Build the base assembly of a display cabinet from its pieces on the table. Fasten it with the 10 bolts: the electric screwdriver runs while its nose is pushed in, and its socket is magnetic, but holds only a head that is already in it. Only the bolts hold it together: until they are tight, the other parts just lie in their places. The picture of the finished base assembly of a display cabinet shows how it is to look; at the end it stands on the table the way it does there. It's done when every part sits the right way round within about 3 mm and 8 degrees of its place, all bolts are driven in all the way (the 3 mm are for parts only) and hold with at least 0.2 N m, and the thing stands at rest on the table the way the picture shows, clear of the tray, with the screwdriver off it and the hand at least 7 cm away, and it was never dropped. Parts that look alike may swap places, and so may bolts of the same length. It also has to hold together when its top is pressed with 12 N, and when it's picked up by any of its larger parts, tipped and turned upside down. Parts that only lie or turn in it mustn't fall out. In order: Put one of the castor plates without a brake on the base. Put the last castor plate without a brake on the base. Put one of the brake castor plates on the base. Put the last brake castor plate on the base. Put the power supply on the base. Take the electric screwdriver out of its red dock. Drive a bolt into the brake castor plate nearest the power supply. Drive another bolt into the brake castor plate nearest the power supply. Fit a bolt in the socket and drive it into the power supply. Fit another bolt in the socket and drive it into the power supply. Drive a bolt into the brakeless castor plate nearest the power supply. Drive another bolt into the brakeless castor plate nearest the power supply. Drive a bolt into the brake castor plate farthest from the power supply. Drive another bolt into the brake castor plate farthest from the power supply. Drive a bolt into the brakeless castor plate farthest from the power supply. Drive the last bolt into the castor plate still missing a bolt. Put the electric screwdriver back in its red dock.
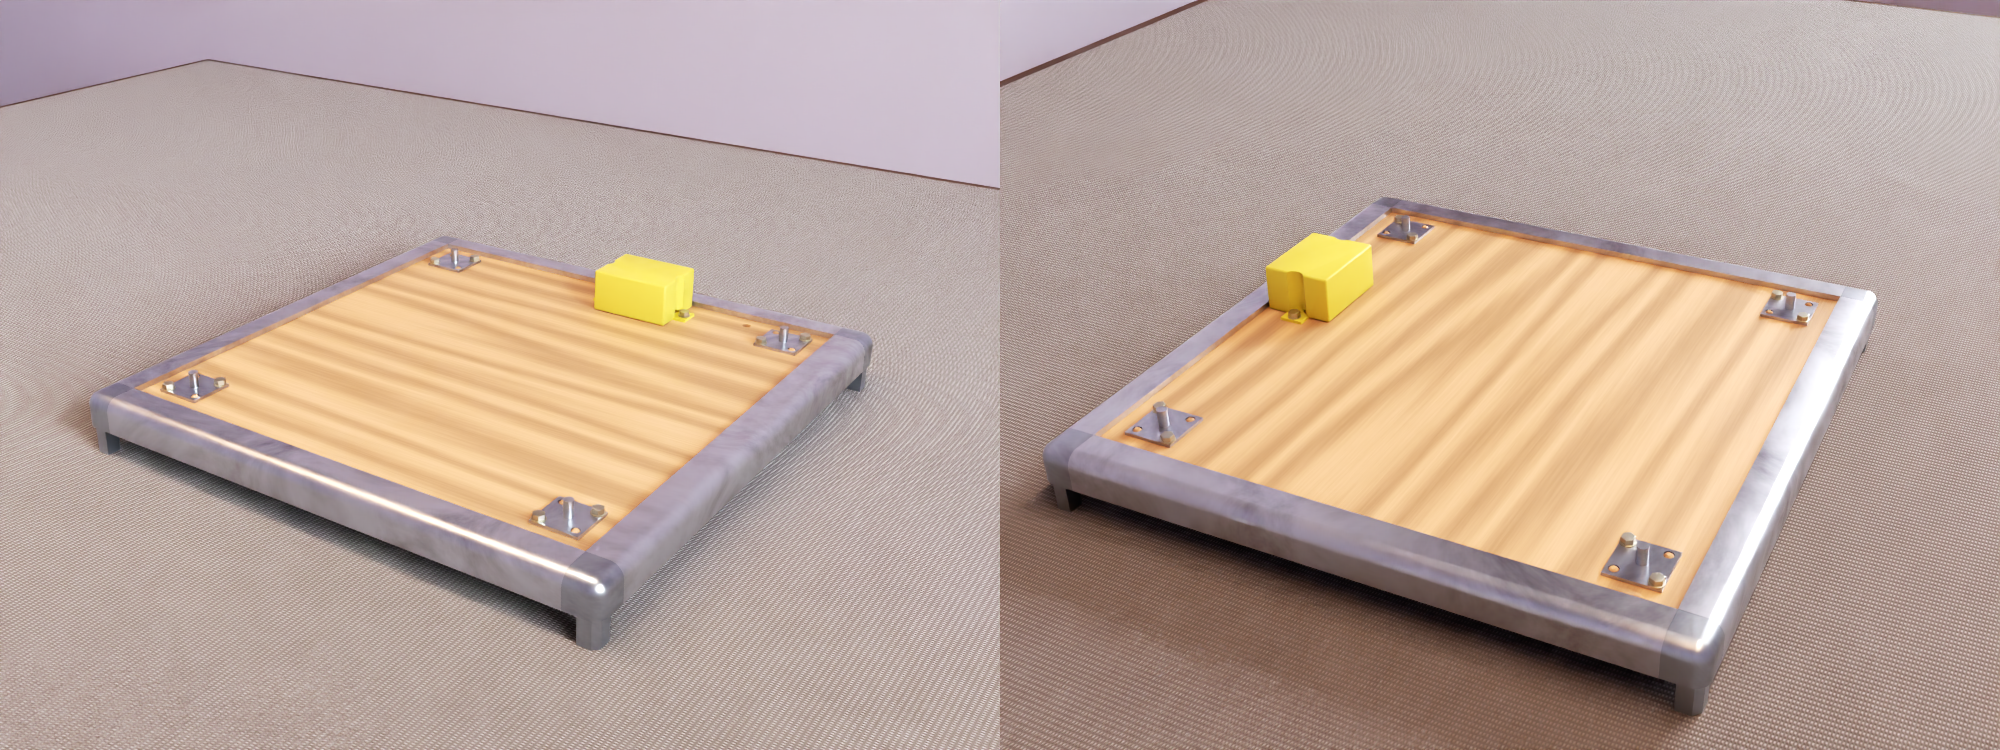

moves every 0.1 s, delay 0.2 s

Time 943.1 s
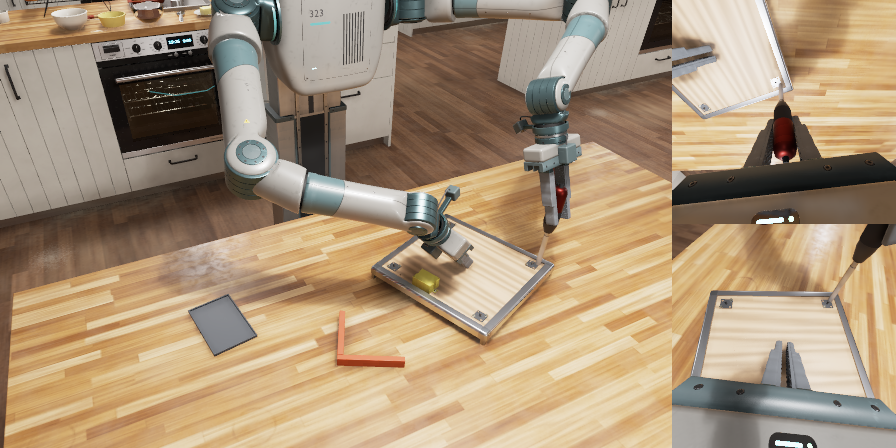C536 R575696482552576538558500418008e458625469 L621664478521593469582501558032e644571569

hold
L499503501
hold
hold
hold
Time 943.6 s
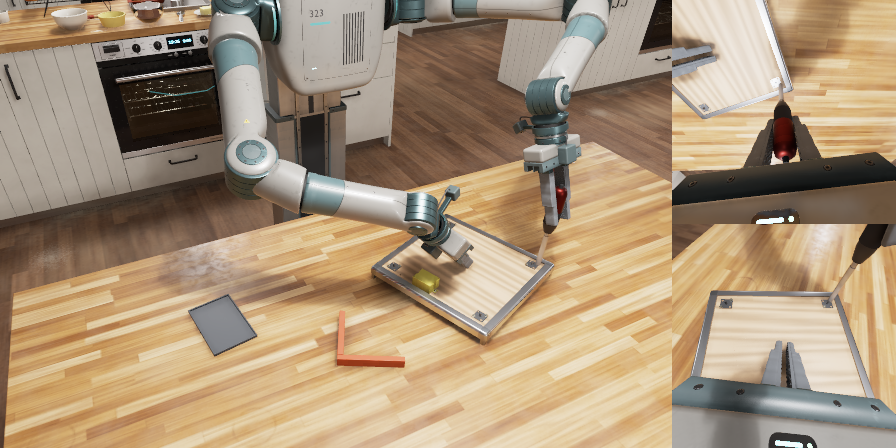C536 R575696482552576538558500418008e458625469 L621664479521593469581501559032e644571569

hold
L500503501
L500501501
L500498501
hold
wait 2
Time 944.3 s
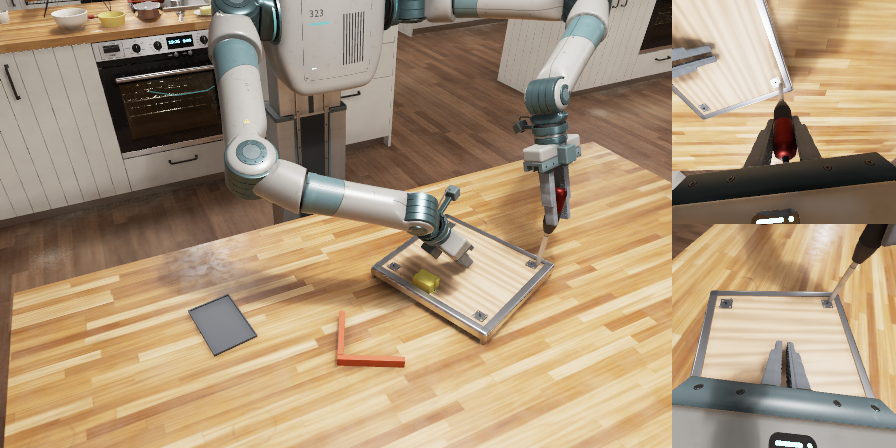C536 R575696482552576538558500418008e458625469 L621664479521593469581501558032e644571569

L499500501
hold
hold
hold
hold
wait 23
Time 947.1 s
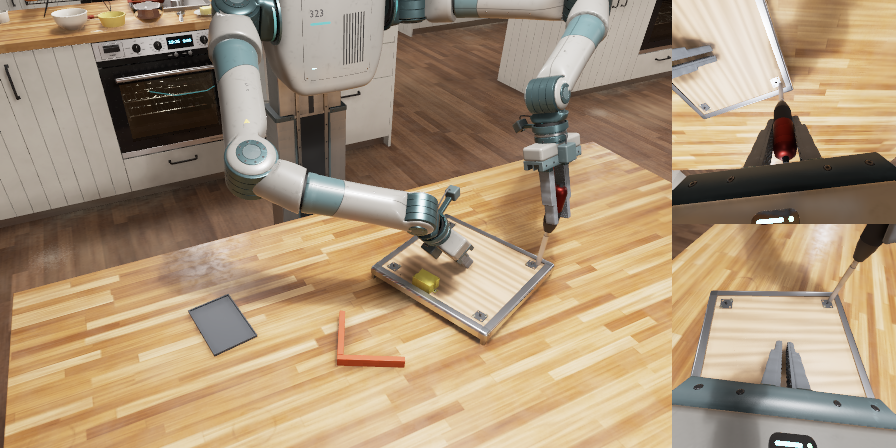C536 R575696482552576538558500418008e458625469 L621664479521593469581501558032e644571569

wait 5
L500499501
L500494501
L500486500
L500474500
L500463503500497501500
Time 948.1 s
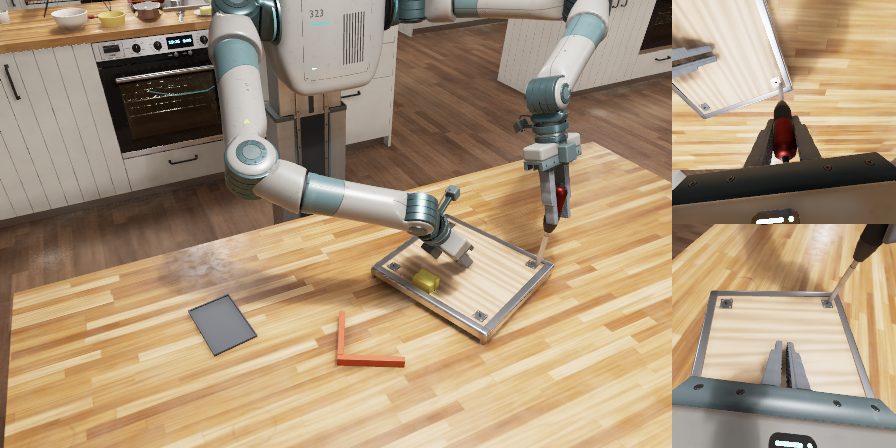C536 R575696482552576538558501418008e458625469 L621664479521593469581501558032e644571570

L502464511497487505500e504484515
R499500501 L507469521495475510500
R498494501 L511477530492463516500
R496485501 L514484537491455519500
R492472499500501501500e494481492 L516488541491450521500e517507547
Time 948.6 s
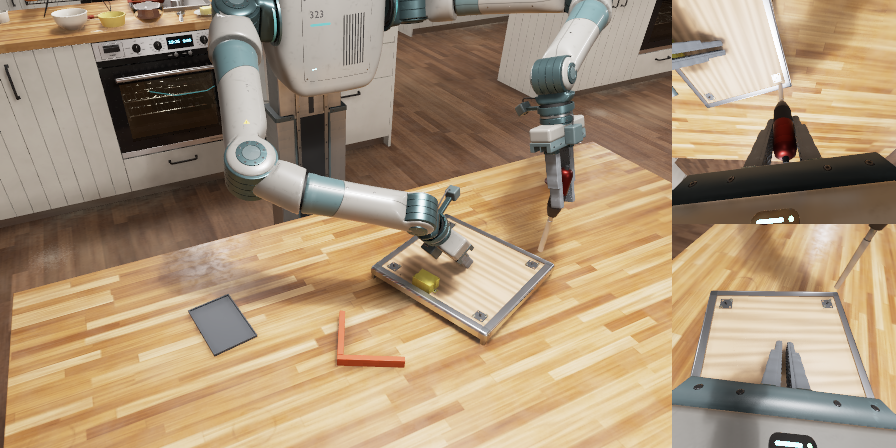C536 R575696482552576538558500418008e458626469 L622653481520593469575506566032e645566574

R483464496500502503500 L515489542491448521500
R466465492499505508500 L515490542492448522500
R449471489499508512500 L515491541492448522500
R437477488498512516500 L515492541493448522500e509509549
R430481488498514518500 L514492542494447522500
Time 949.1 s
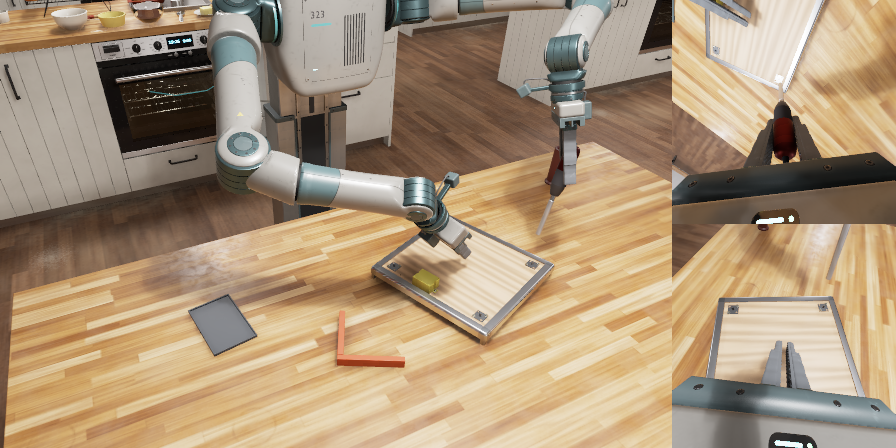C536 R571687481551578536556502417008e454618465 L628648496514594469516529594032e652568593

R427483488498515519500 L513491542495447522500
R426483487497515520500 L512491543495447522500
R426483486497515520500 L513490542496447522500e501507548
R425482486496516519500e463463496 L513490542497447522500
R423482485495517519500 L514491541497447522500
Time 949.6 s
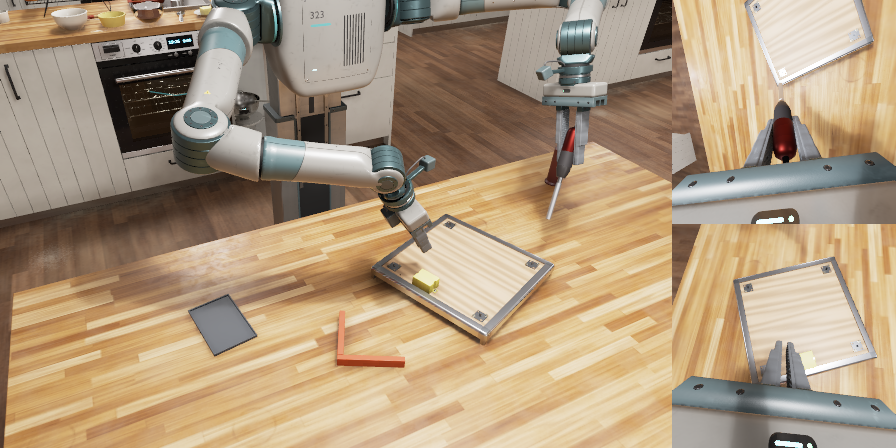C536 R549680476539588527541509409008e437604460 L633646510509595469450531581032e655572613

R422481485494517518500 L514490541498447522500
R422483485494517518500 L514491541499448522500
R423484486494517517500 L515490541500448522500
R426485486493517516500 L515491541500448522500
R430486487493516515500e468477507 L516491541501447522500
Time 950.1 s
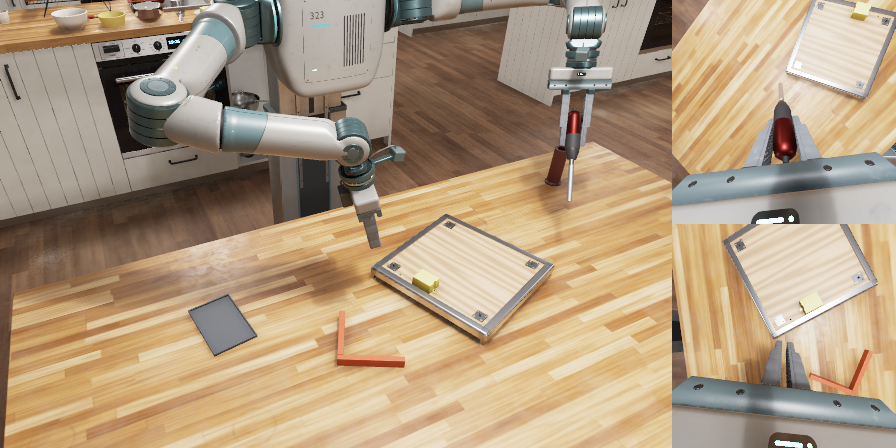C536 R517673470519597513515510402008e421591460 L639643528501595469402507518032e654575632

R442487490493513513500 L515491542502447522500e489509542
R456489492495510510500 L515490543503447522500
R473492496 L514490543503447522500
L514492543504447522500
L514492543505448521500
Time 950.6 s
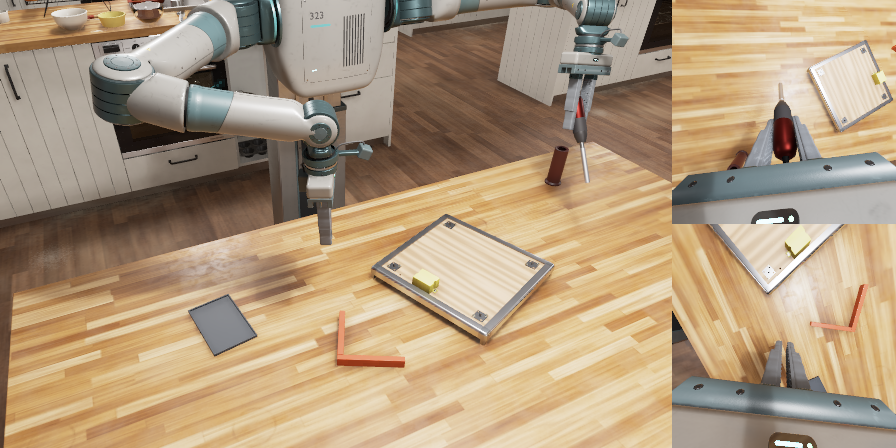C536 R493667465503600501494502400008e408582462 L645639543494595469416479450032e650579650

R497499500 L515491543506448522500
L515491543506448522500
L515490542507448522500e485511529
L514491543508448521500
L514491542509448521500
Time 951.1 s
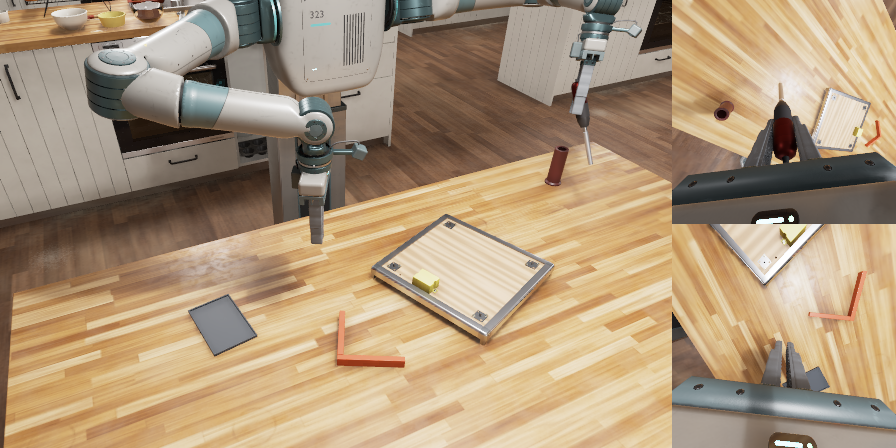C536 R490667465500600501492501400008e406581463 L651637559488594469478467408032e644583664

L514491542509448521500
L514491540510449521500e487508519
Re502502499 L513492537509453520500
L511495532509460517500e491506513
L508502524507471512500
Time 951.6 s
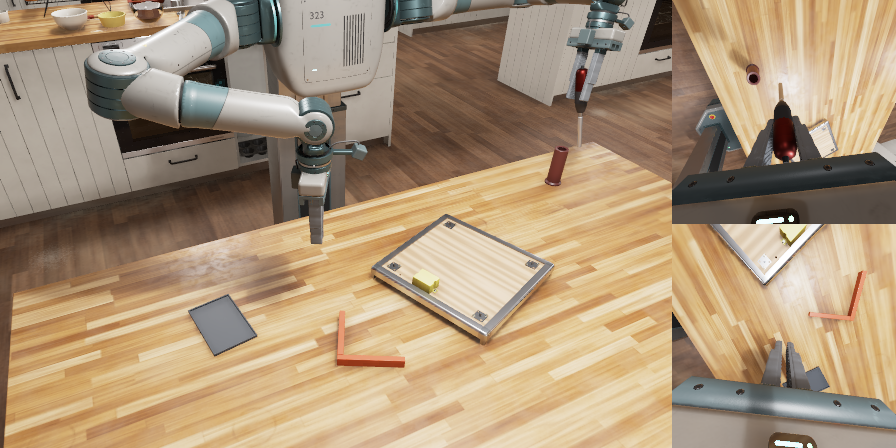C536 R490666465500600501492501400008e406581463 L658634575482593469551482416032e638586675

L505506515505481508500
L502512508
L500513504501495502500
L499510502
hold
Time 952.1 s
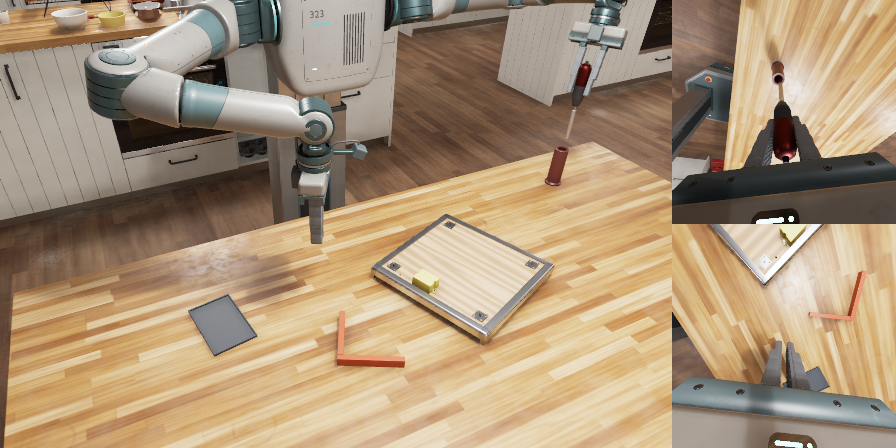C536 R490666465500600501492501400008e406581463 L662635584478592469581500442032e635588679

hold
hold
hold
hold
hold
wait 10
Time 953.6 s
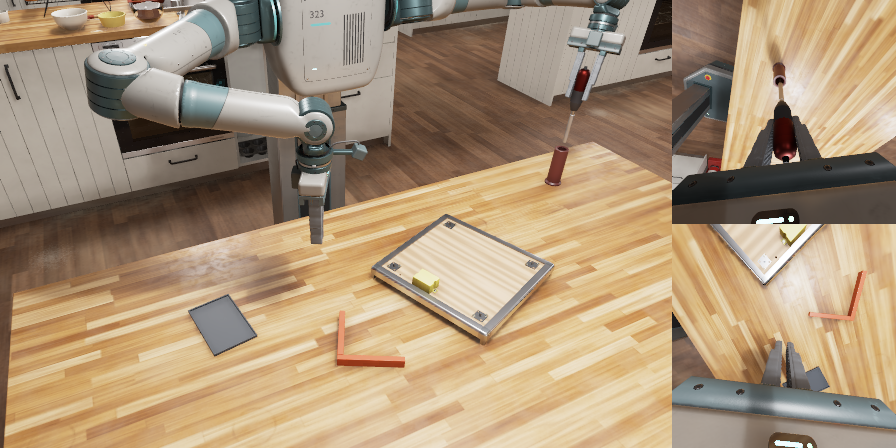C536 R490667465500600501492501400008e406581463 L662638585478592469582501443032e634588679

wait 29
L499501501
L499507501
L499512501
L499515500
L499516500
L499516500
L498519500e500503499
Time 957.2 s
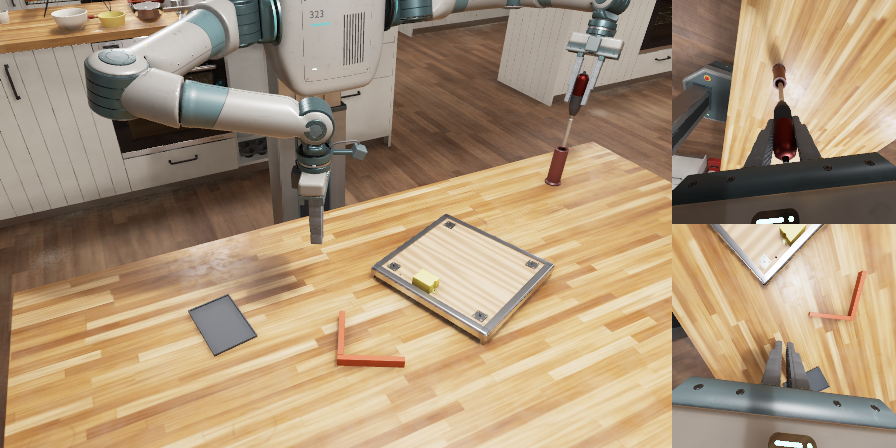C536 R490667465500600501492501400008e406581463 L662642584478592469582501443032e634588680

Re502503500 L498525500500499500500
L498531500
L498537500
L498534500
L497528501
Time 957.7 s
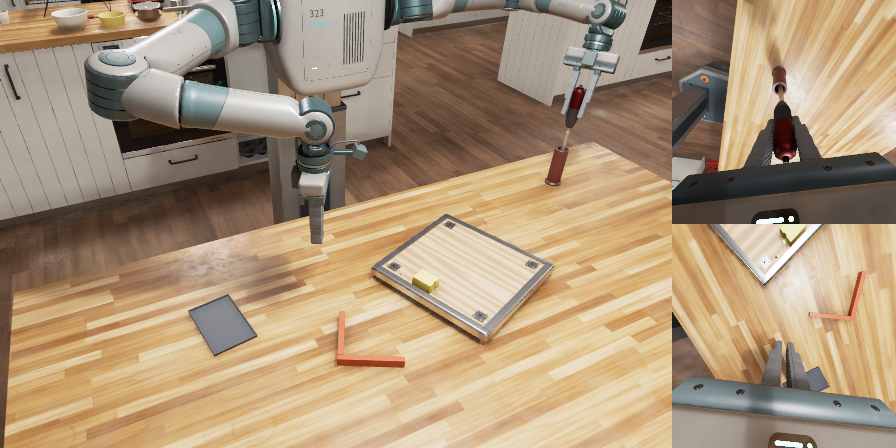C536 R490666465500600501492501400008e406582463 L662652584478592469583501444032e634589680

L498518501
L498511502
L499507501
L499505501
L499505501
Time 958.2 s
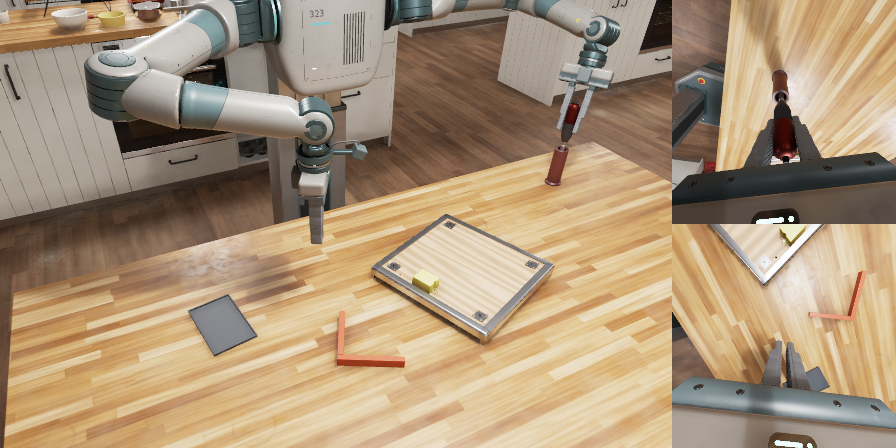C536 R490666465500600501492501400008e406582463 L661662584478592469583501444032e634589680

L499504501
L499504501
L499503501
L499504501
L499504501
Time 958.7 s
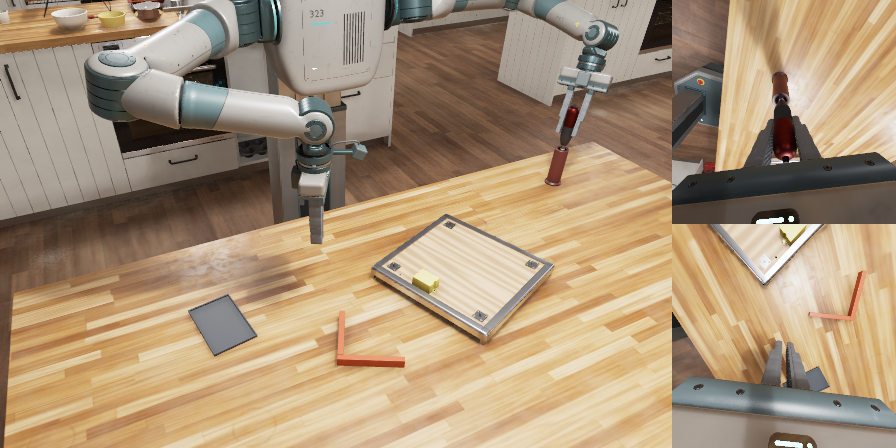C536 R490667465500600501492501400008e406582463 L661665584478592469583501444032e634589679

L499504501
L498504501
L498504501
L499505501
L499505500
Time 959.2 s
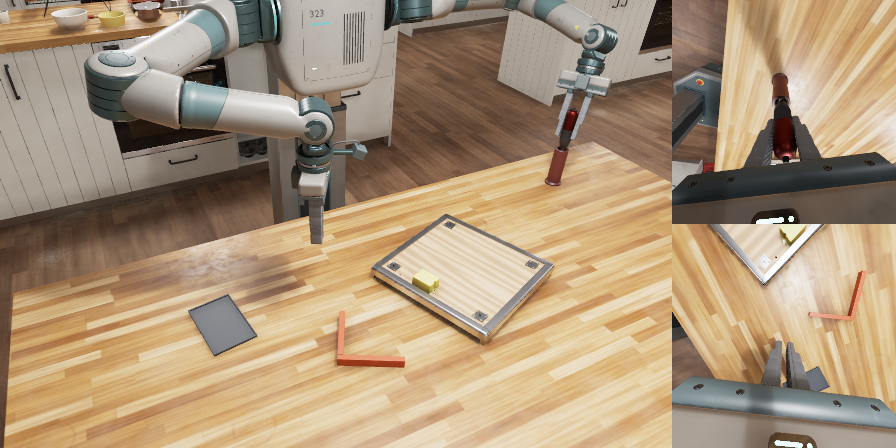C536 R490667465500600501492501400008e406582463 L662667584478592469583501444032e635588679

L499504501
L499504500
L499504501
hold
hold
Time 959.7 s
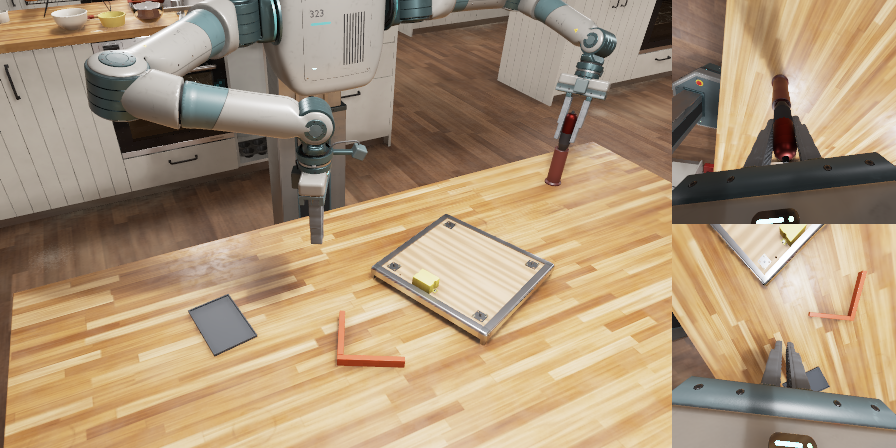C536 R490667465500600501492501400008e406582463 L661669584478592469583501444032e635588679

L500500500
hold
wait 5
L500500500500500499524
hold
hold
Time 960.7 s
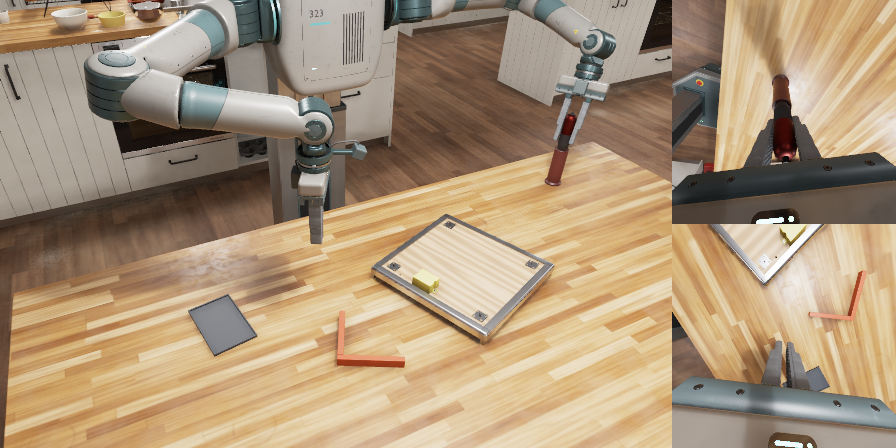C536 R489667465500600501492501400008e406582463 L661670584477592469583501444032e635588678

hold
hold
hold
L499498501
L501490504
L503479508500500500505e496504506
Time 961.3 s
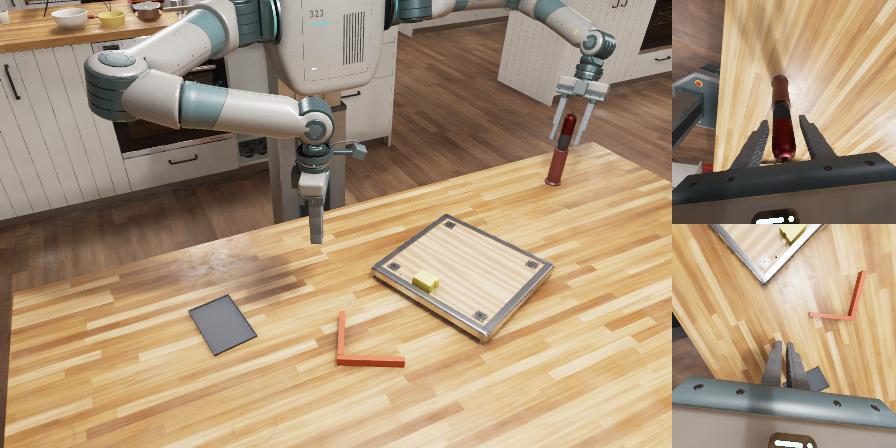C536 R490667465500600501492501400008e406582463 L662671584478592469583501444056e635588678

L507463513
L510449518
L512440520e492503510
L513439521
L511447518
